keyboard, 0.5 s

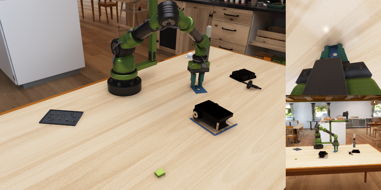R 272 537 1103, 0 100 2, 98 0 21, 29. Camera 553, 0 48 88, 100 0 0

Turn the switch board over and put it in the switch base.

> x13
